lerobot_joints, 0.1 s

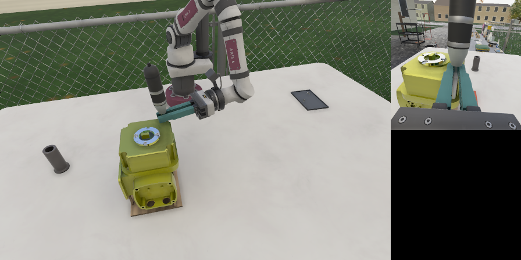R joints -19 46 112 -114 108 -54, 385 -121 206, 14 -99 -8, -99 -14 -5, 10. Camera 866 -125 561, -74 15 -65, 22 97 -4
{"j1.pos": -18.9, "j2.pos": 46.4, "j3.pos": 111.6, "j4.pos": -113.6, "j5.pos": 108.5, "j6.pos": -54.1, "grip.pos": 12}

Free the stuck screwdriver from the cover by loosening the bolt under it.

{"j1.pos": -19.5, "j2.pos": 43.1, "j3.pos": 120.7, "j4.pos": -119.4, "j5.pos": 103.5, "j6.pos": -46.7, "grip.pos": 0}
